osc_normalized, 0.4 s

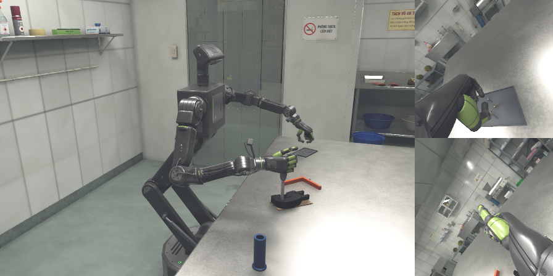R 527 -251 233, 51 86 7, 86 -51 1, 0, tips 66 94 80, 22 48 78, 5 46 77, -12 44 75, -29 47 75. L 518 442 64, 4 -1 -100, -99 9 -4, 4, tips 18 -33 106, 18 -60 108, 6 -43 74, -10 -40 66, -21 -39 60. Base. Camera 695 -1679 749, -35 89 -30, 93 36 -2

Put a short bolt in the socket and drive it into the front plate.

[-0.001, 0.001, -0.006, 0.000, 0.000, 0.000, 1.00, 0.000, 0.000, 0.000, -0.001, -0.010, -0.010, 0.000, -0.011, -0.011, 0.001, -0.006, -0.007, 0.002, -0.005, -0.008, 0.000, 0.000, 0.000, 0.000, 0.000, 0.000, 0.92, 0.000, 0.000, 0.000, 0.000, 0.000, 0.000, 0.000, 0.000, 0.000, 0.000, 0.000, 0.000, 0.000, 0.000, 0.000, 0.000, 0.000, 0.000]
